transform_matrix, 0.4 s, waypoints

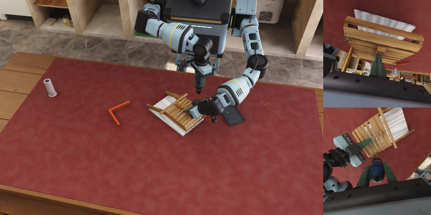R 488 71 257, 1 0 -100, -77 -64 0, 36. L 551 32 110, -41 -60 -69, 83 -56 0, 0. Base. Camera 1561 153 1241, -65 -17 -74, -22 97 -3
right matrix: 0.637 -0.771 0.007 0.488 -0.771 -0.637 -0.001 0.071 0.005 -0.005 -1.000 0.257; gripper: 0.036
left matrix: 0.387 0.828 -0.406 0.551 0.567 -0.560 -0.604 0.032 -0.728 0.003 -0.686 0.110; gripper: 0.000
base: 0.000 0.000 0.000

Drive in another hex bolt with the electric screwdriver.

right matrix: 0.638 -0.770 0.000 0.489 -0.770 -0.638 -0.001 0.071 0.001 0.001 -1.000 0.253; gripper: 0.026
left matrix: 0.386 0.827 -0.408 0.550 0.581 -0.562 -0.589 0.033 -0.716 -0.010 -0.698 0.100
